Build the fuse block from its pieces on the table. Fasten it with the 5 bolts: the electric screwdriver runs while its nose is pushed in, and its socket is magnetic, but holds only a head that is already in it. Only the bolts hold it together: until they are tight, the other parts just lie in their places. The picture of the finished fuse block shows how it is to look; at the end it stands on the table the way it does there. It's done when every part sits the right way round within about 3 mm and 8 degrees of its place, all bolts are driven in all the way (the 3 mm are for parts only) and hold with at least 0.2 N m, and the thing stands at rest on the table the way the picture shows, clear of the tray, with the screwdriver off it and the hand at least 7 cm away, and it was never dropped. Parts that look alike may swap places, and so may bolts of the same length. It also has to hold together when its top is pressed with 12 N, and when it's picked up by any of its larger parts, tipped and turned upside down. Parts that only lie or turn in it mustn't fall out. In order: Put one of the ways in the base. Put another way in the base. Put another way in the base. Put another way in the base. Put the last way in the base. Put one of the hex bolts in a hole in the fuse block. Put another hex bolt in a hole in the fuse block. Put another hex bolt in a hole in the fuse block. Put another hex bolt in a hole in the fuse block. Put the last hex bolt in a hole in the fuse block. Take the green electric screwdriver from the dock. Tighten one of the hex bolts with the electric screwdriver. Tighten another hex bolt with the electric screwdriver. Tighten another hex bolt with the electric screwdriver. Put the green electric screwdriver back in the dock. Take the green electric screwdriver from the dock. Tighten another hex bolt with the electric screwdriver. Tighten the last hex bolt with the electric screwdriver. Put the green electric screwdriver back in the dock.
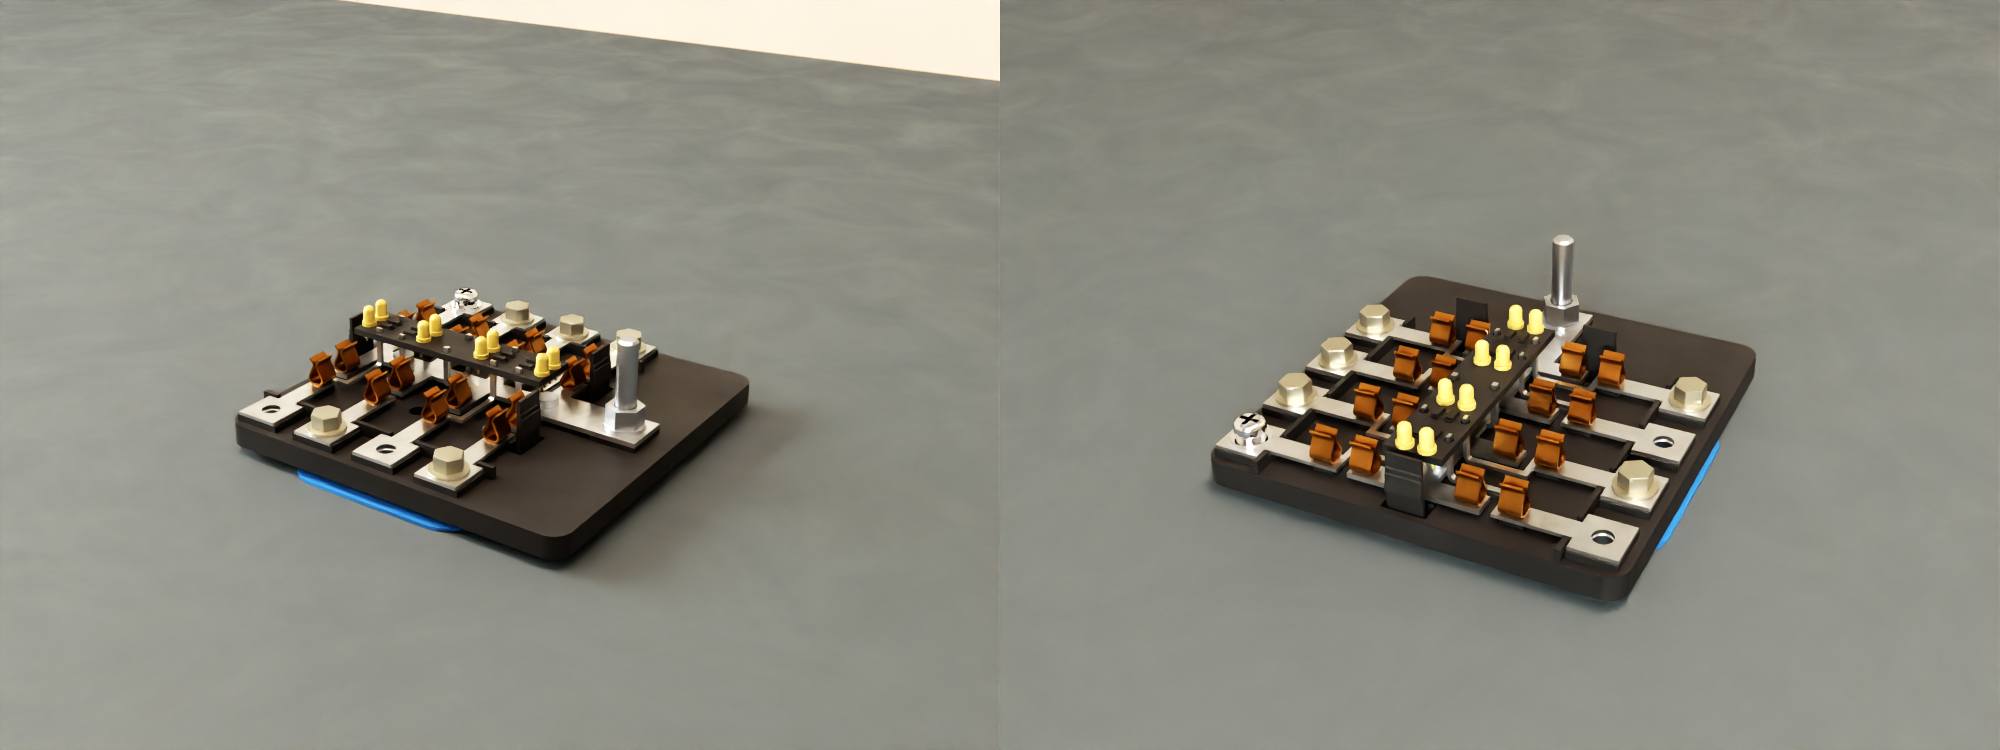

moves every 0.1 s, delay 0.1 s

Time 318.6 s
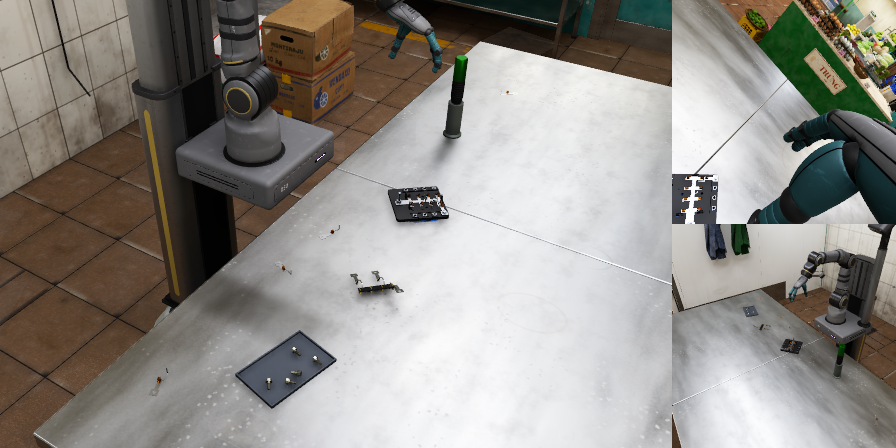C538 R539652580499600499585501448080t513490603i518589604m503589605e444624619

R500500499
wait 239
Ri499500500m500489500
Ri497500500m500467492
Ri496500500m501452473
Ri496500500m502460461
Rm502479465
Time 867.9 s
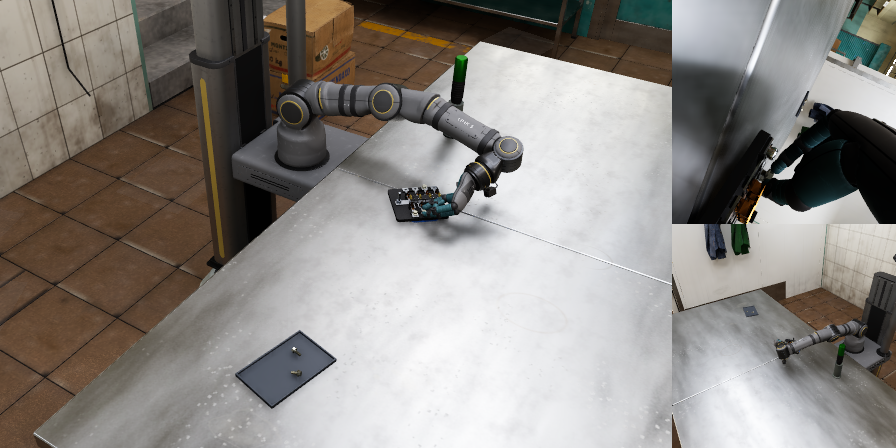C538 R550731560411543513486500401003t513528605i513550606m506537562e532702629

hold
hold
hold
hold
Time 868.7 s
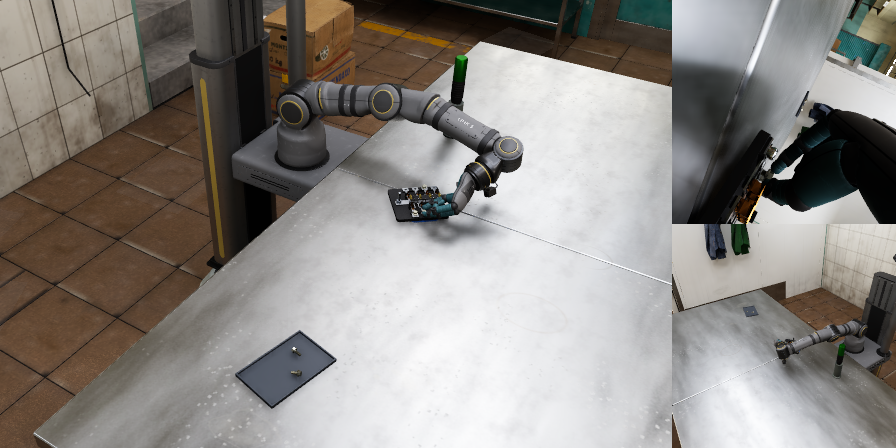C538 R550731560411543513486500401003t513528605i513550606m506537562e532702629

hold
hold
hold
hold
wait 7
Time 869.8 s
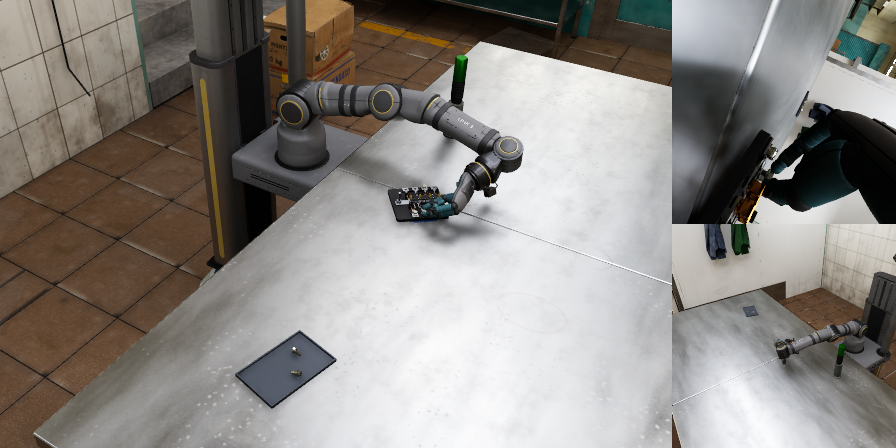C538 R550731560411543513486500401003t513528605i513550606m506537562e532702629

hold
hold
hold
hold
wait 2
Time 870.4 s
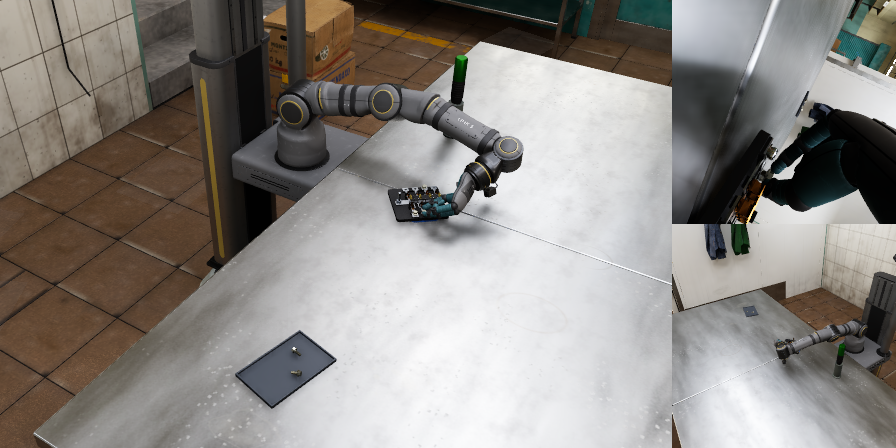C538 R550731560411543513486500401003t513528605i513550606m506537562e532702629

hold
hold
hold
hold
hold
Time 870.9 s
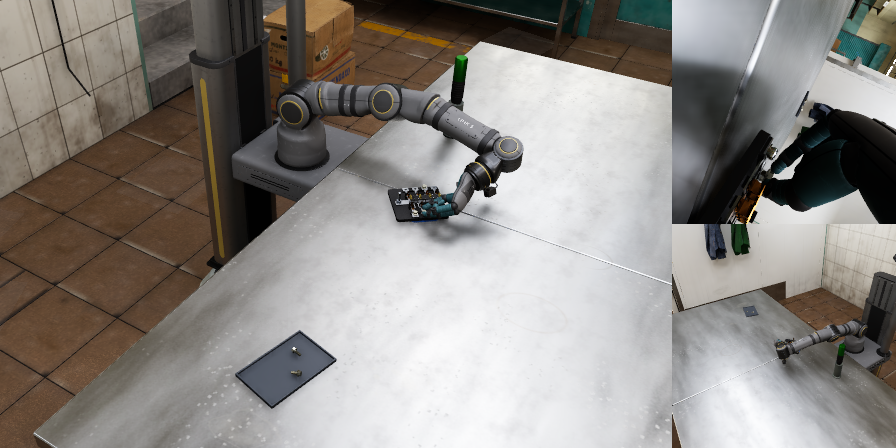C538 R550731560411543513486500401003t513528605i513550606m506537562e532702629

hold
hold
hold
hold
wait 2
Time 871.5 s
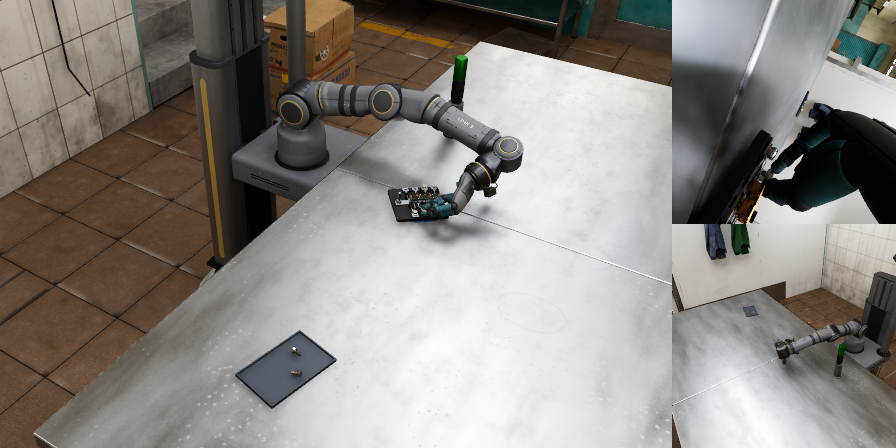C538 R550731560411543513486500401003t513528605i513550606m506537562e532702629

hold
hold
hold
hold
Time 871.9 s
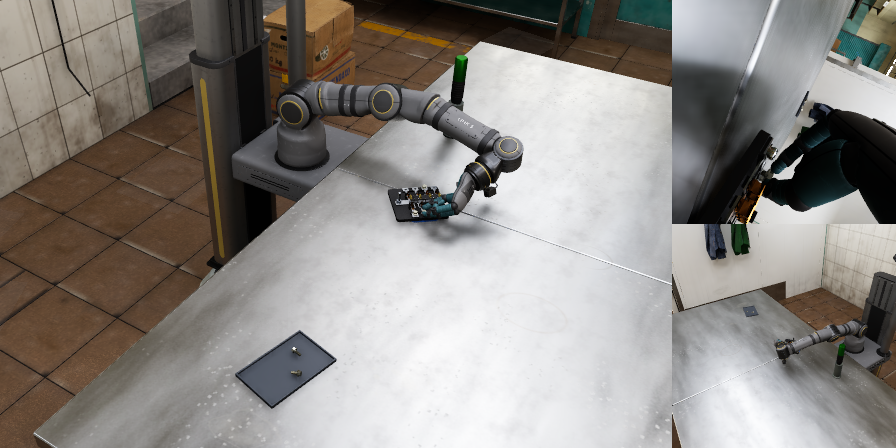C538 R550731560411543513486500401003t513528605i513550606m506537562e532702629

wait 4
R501497499
R503491499
R505483499
R505473499
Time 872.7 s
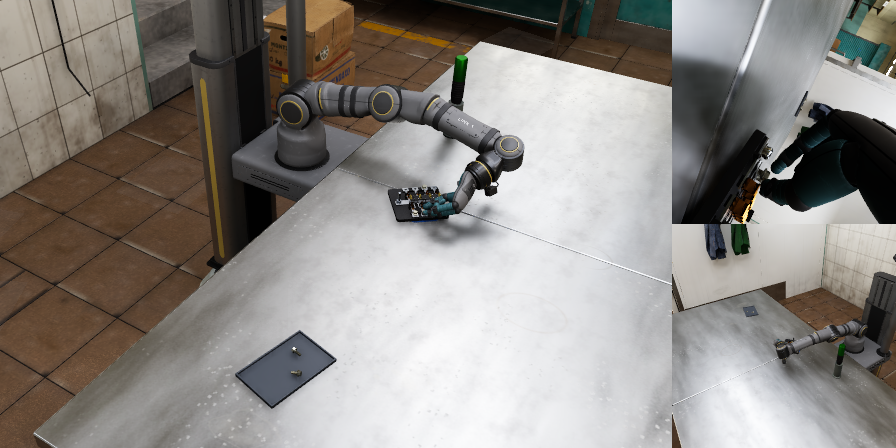C538 R550730560411543513486500401003t513528605i513550606m506537562e532703629

R502471503
R495477509
R489487515
R484494519
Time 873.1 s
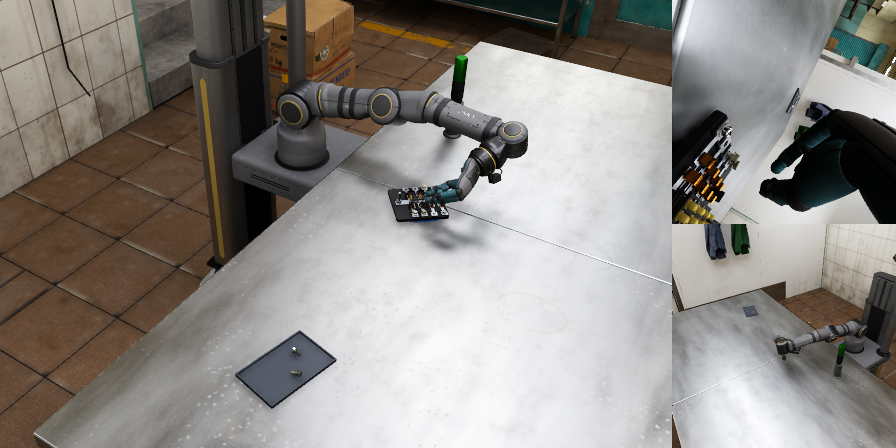C538 R550721562411543513486500401003t513528605i513550606m506537562e531699630

R481498522
R481499523
R483499520
R487499515
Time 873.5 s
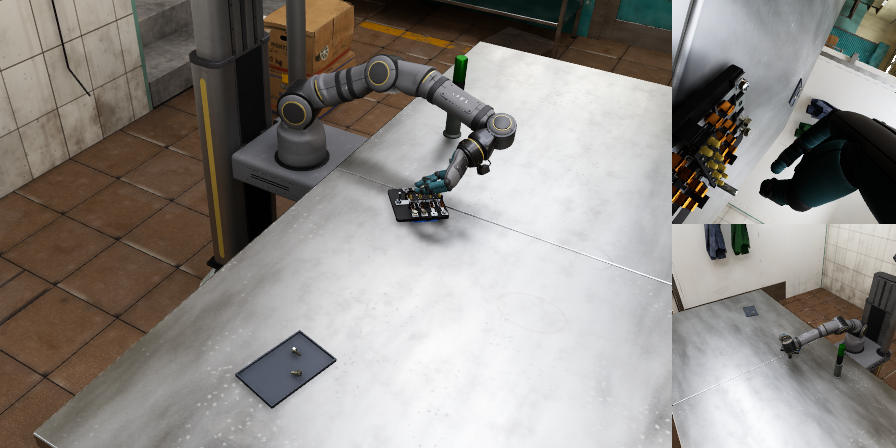C538 R544721569410543513486500401003t513528605i513550606m506537562e529685639

R492500509
hold
hold
hold
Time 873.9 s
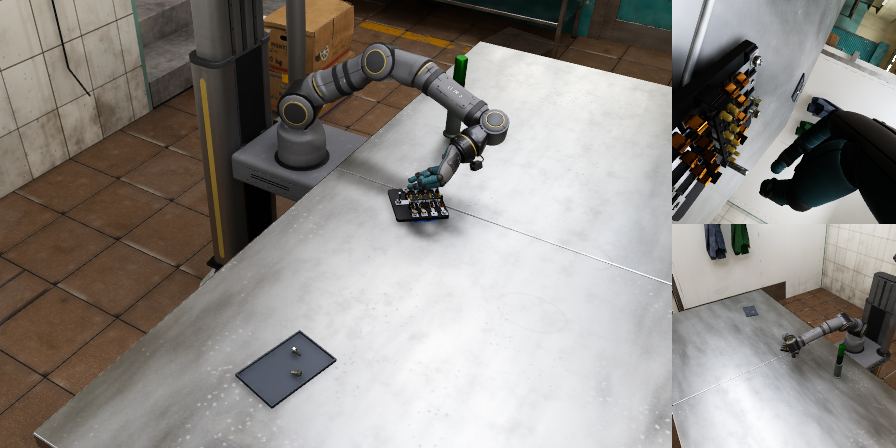C538 R542721571411543513485500401003t513528605i513550606m506537562e527682642

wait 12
B500496500
B500490500
B500483500
B500476500
